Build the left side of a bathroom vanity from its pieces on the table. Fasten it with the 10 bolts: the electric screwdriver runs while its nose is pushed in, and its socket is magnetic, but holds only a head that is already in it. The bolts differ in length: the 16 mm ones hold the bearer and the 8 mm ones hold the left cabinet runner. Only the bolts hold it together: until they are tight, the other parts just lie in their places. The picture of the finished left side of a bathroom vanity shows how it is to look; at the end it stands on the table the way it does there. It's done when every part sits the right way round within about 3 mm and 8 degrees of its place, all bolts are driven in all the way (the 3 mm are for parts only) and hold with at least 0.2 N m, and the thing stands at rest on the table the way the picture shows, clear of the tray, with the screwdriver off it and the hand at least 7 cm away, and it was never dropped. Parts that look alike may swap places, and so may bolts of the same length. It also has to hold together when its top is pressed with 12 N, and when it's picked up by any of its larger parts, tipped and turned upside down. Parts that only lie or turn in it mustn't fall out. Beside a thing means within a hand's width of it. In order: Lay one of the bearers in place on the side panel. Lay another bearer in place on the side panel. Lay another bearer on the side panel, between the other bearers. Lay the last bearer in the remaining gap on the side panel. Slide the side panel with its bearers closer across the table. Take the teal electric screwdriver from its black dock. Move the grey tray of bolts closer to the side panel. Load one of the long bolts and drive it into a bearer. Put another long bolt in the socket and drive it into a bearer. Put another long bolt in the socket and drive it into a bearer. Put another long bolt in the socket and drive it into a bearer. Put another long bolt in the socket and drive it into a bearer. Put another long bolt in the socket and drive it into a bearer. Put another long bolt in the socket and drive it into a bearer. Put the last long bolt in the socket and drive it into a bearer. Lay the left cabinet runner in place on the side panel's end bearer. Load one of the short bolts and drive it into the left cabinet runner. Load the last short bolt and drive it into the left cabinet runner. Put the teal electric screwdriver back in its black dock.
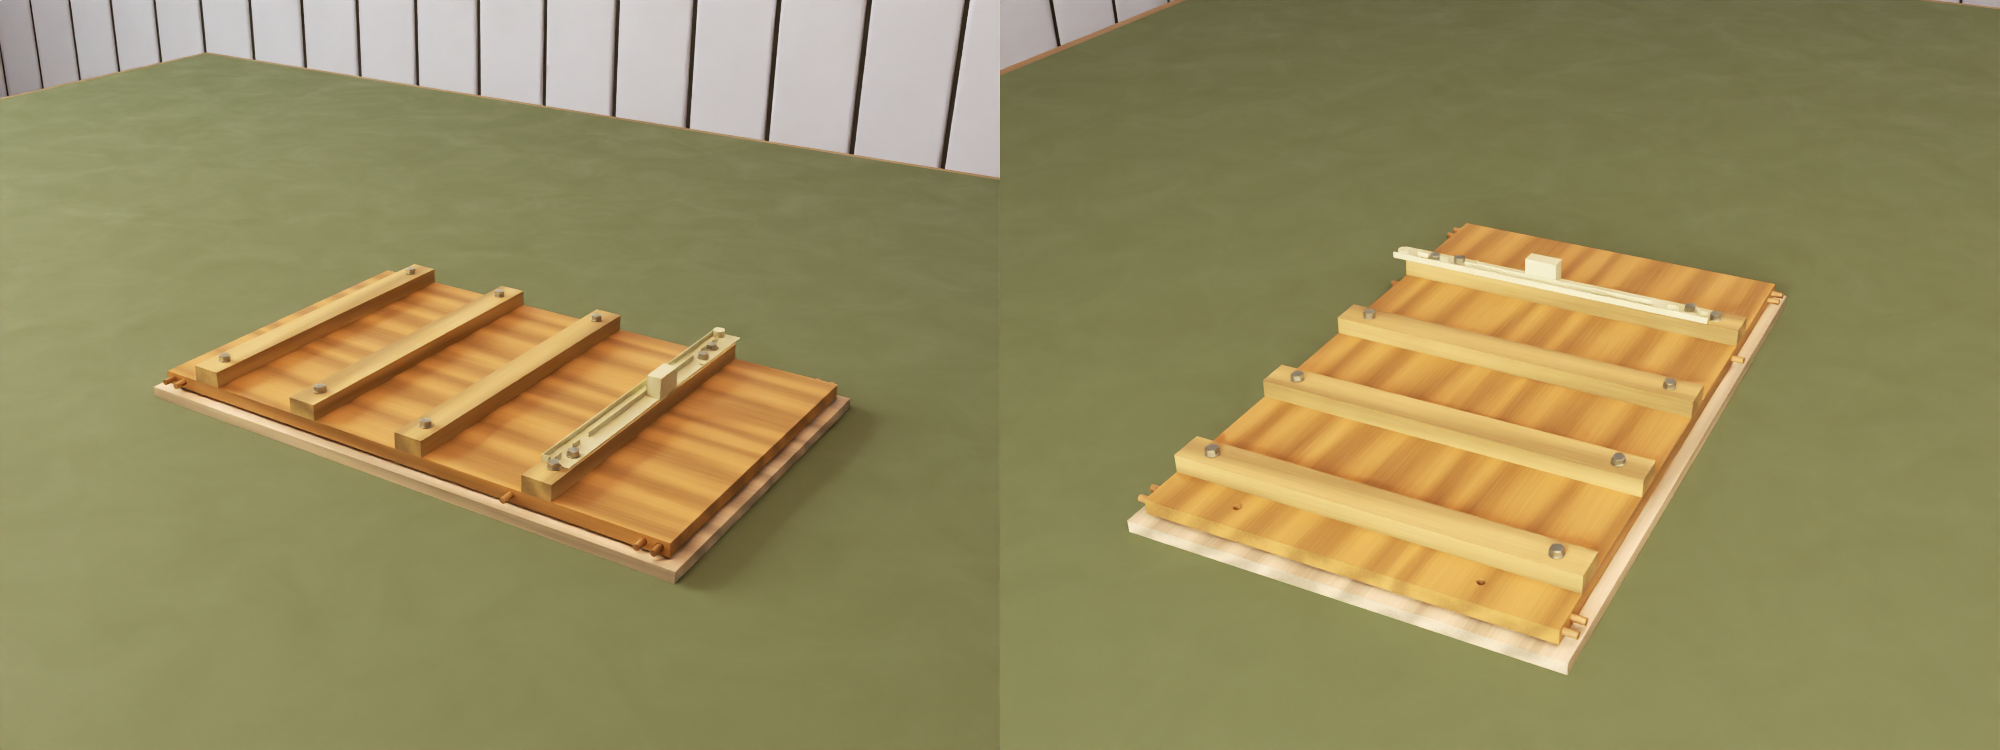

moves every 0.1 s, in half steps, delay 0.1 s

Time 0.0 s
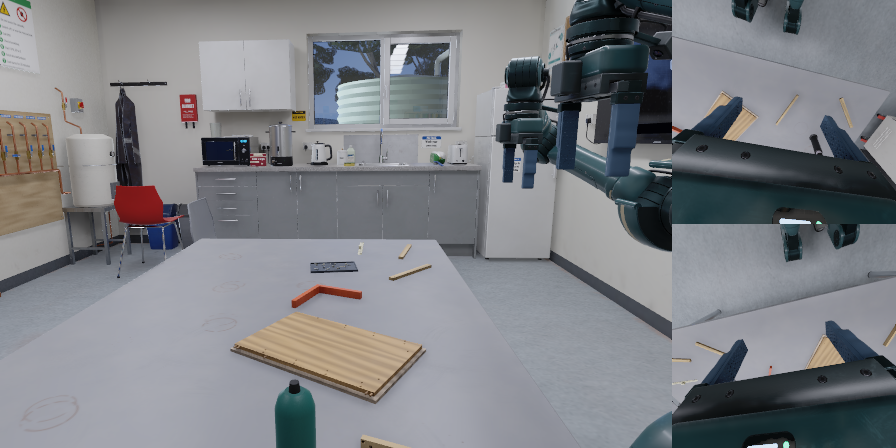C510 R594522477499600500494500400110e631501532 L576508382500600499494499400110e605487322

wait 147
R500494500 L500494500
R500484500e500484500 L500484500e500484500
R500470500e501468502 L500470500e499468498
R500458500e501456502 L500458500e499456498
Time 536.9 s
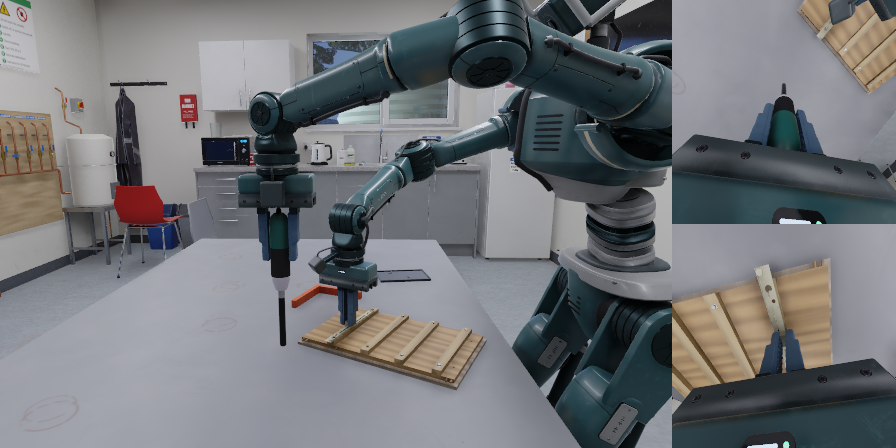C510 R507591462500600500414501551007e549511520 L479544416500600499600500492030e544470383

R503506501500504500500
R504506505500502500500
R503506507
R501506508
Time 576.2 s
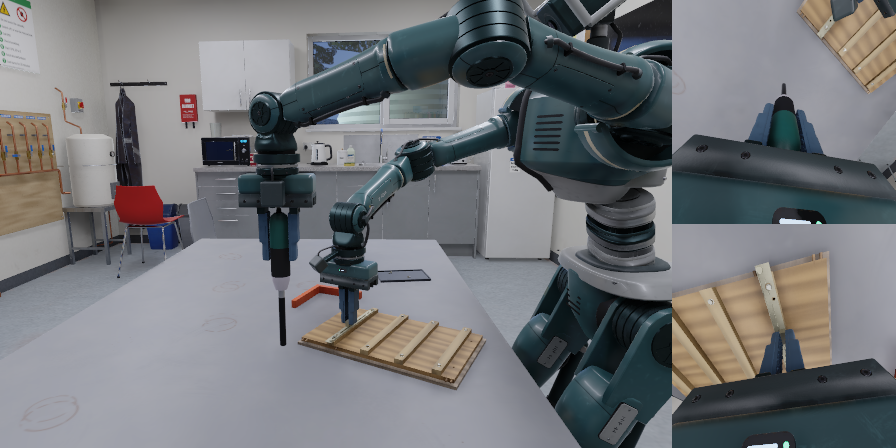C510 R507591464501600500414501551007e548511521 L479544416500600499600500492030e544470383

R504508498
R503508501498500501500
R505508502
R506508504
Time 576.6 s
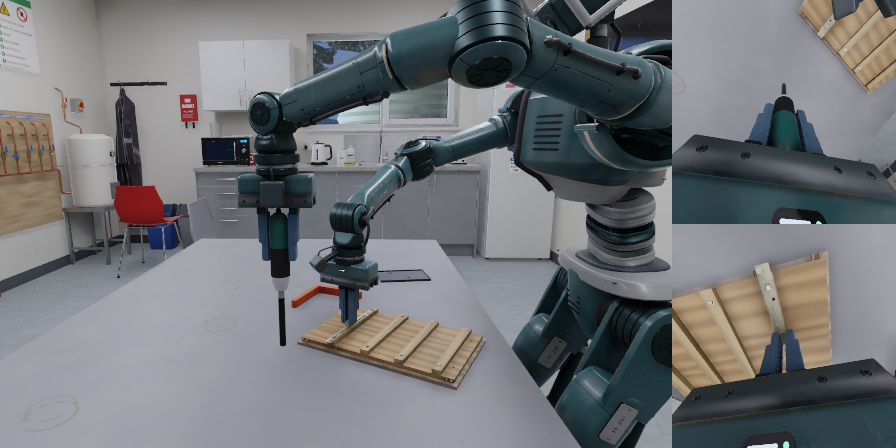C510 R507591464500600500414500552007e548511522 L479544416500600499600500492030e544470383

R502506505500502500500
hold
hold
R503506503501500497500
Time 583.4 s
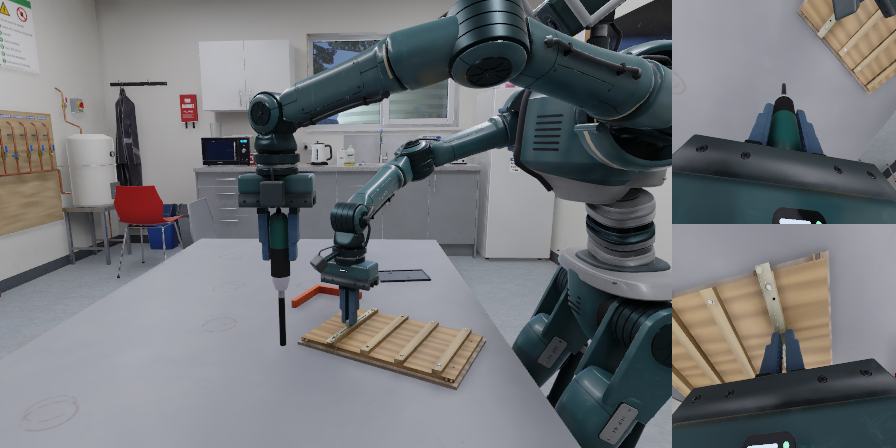C510 R507591464501600500414501552007e548511521 L479544416500600499600500492030e544470383

hold
hold
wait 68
R500508500502500499500
hold
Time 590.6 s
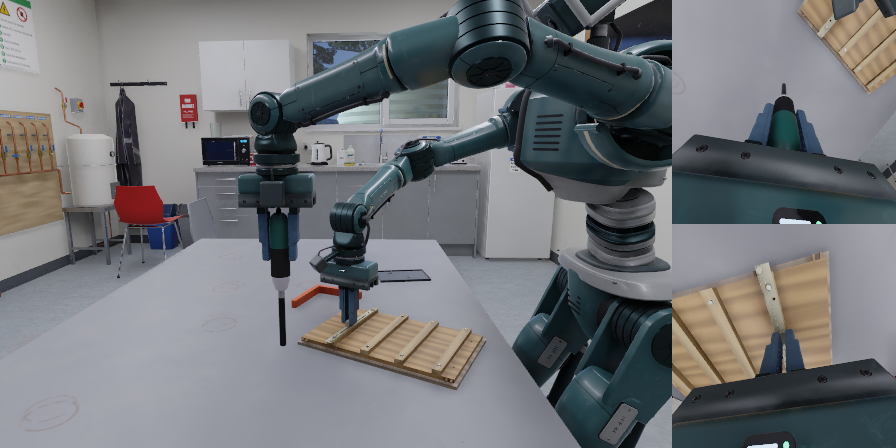C510 R507591463501600500414501552007e548511521 L479544416500600499600500492030e544470383

hold
R501508502
hold
hold
R503508501
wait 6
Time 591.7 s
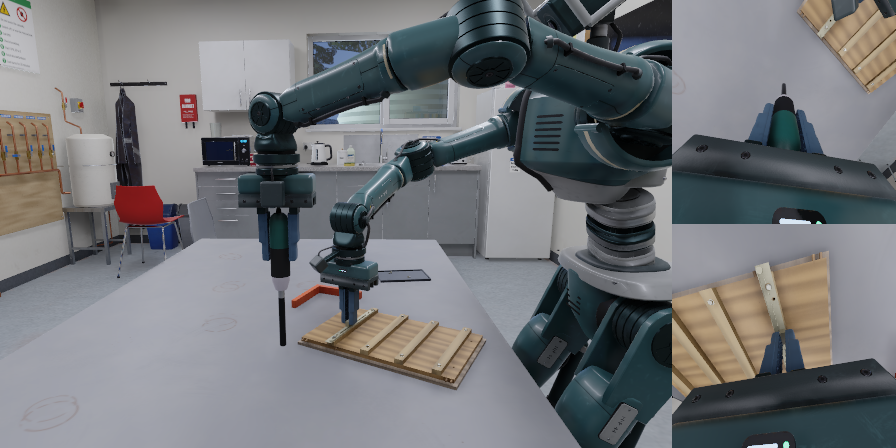C510 R507591463501600500414500552007e548511521 L479544416500600499600500492030e544470383

hold
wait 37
R501508502
R499508503
R499508503502502499500
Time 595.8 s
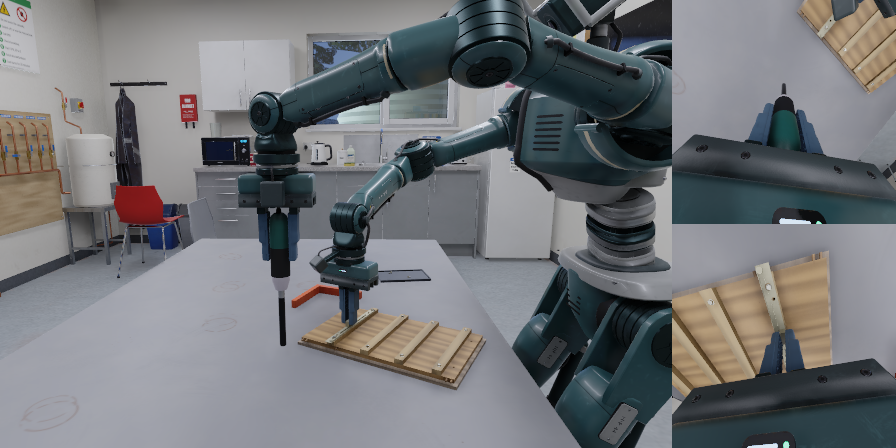C510 R507591463501600500414501552007e548511521 L479544416500600499600500492030e544470383

R500508504
hold
hold
R500508504
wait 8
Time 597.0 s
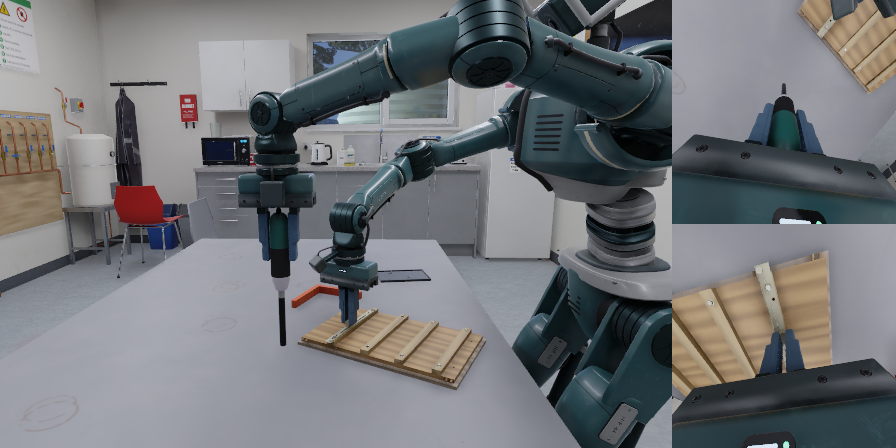C510 R507591464501600501415501552007e548511521 L479544416500600499600500492030e544470383

hold
hold
hold
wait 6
R500508504500500500500
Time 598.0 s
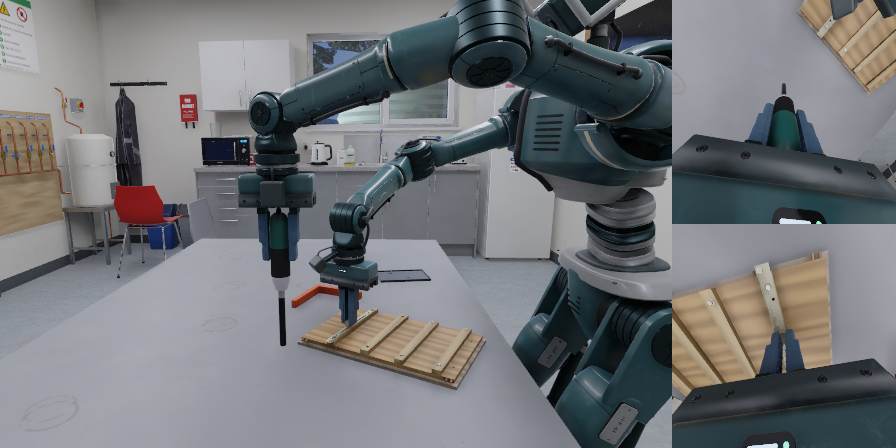C510 R507591464501600500415501552007e548511521 L479544416500600499600500492030e544470383

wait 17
R501508506
R503508507
hold
R502508505
hold
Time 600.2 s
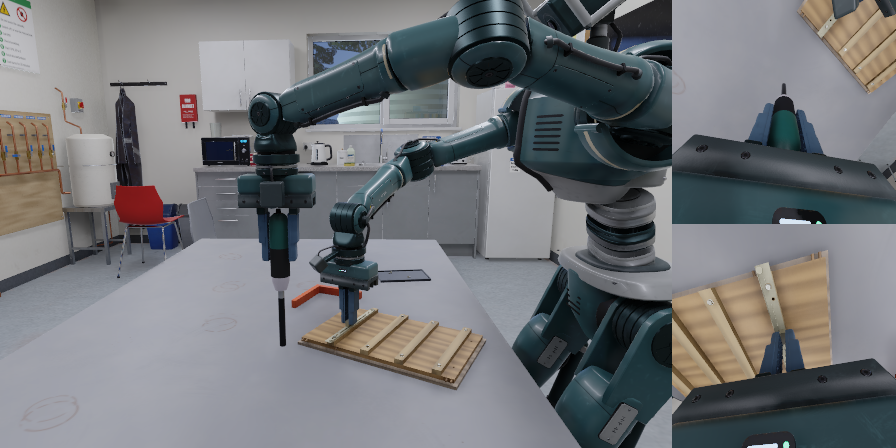C510 R507591464501600500415500552007e548511521 L479544416500600499600500492030e544470383

hold
hold
hold
R500508504
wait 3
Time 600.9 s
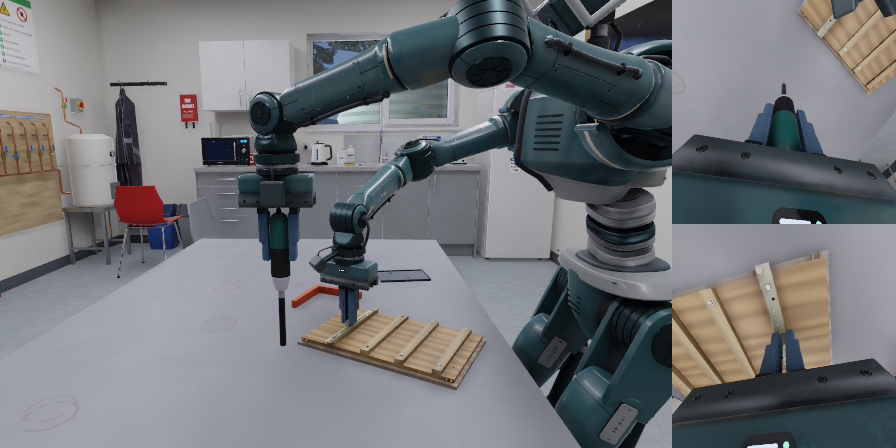C510 R507591464501600500415501552007e548511521 L479544416500600499600500492030e544470383

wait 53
R502506504
R502506504502500499500
R502506505
hold
R503506507
hold
hold
hold
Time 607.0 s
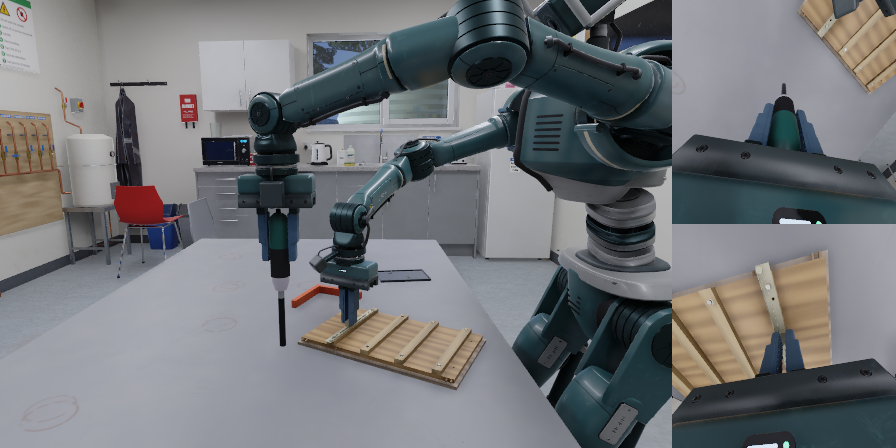C510 R507591464501600500415500552007e548511522 L479544416500600499600500492030e544470383

hold
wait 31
R502506505504500498500
hold
R503508503
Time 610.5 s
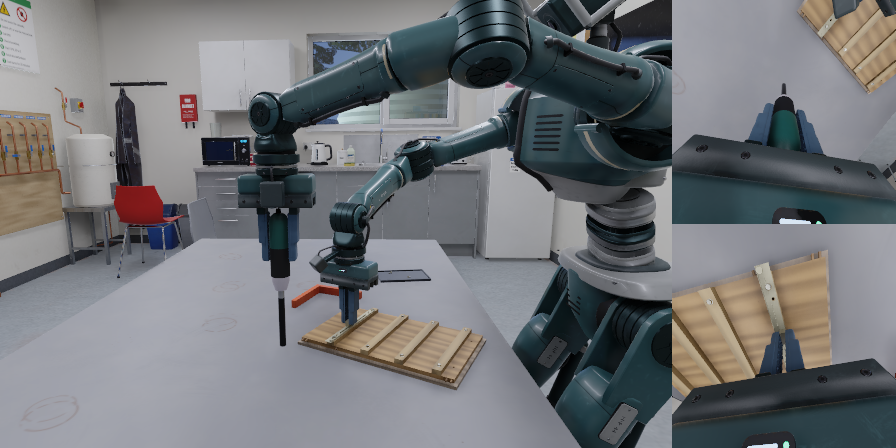C510 R507591464501600501415500552007e548511521 L479544416500600499600500492030e544470383

hold
hold
R505508502503498497500
hold
R504506500502498499500
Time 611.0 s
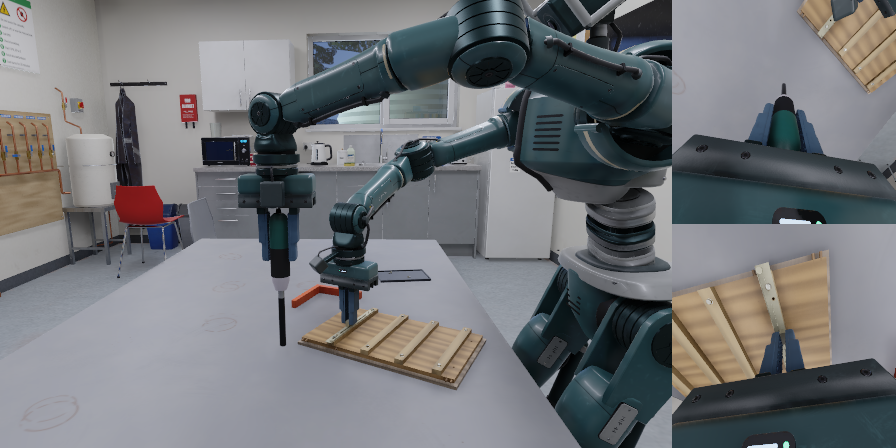C510 R507591464501600501414500552007e548511521 L479544416500600499600500492030e544470383

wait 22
R505506498499498498500
hold
hold
hold
hold
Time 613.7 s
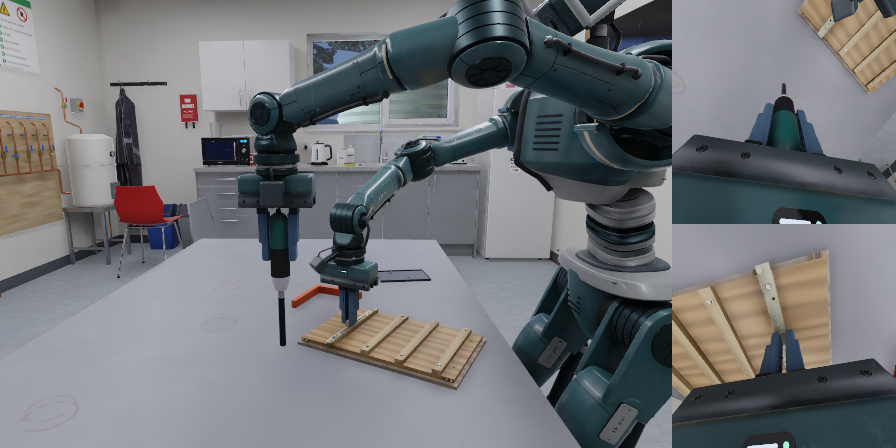C510 R507591464501600502414500551007e548511521 L479544416500600499600500492030e544470383

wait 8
R504506500
R503504501
R503504501500500500500
R502502504
R502502504499502498500
hold
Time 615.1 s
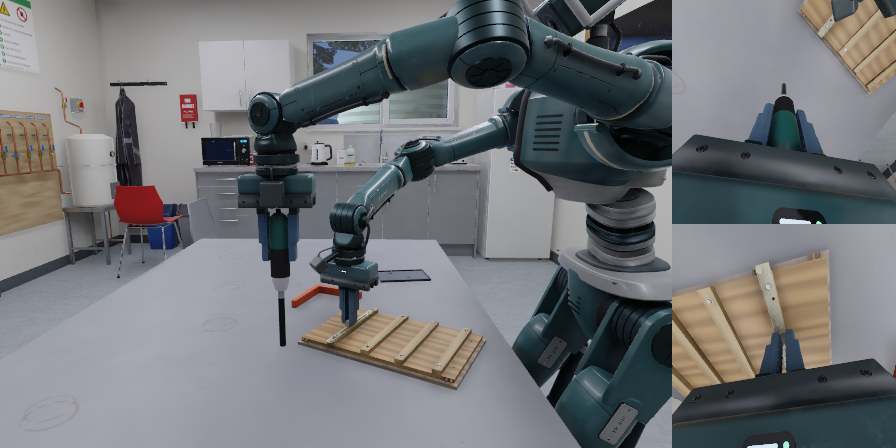C510 R507591464501600501414500552007e548511521 L479544416500600499600500492030e544470383

R502502504500500500515
R502502504500500500511
hold
hold
